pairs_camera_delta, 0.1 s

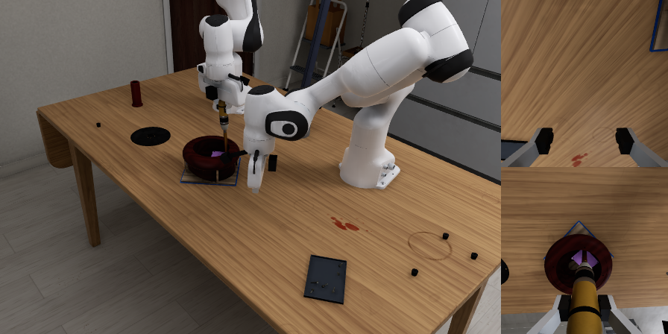R -89 -193 1499, 4 85 52, 66 37 -65, 30. L 20 38 1344, -3 85 53, 14 -52 84, 71. Camera 859, 3 -85 -53

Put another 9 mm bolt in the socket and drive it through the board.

R: position x=-3 y=-3 z=+3 rotation rx=-1.2 ry=+0.3 rz=-0.6 grip=-30 | L: position x=+0 y=+0 z=+0 rotation rx=+0.0 ry=+0.0 rz=+0.1
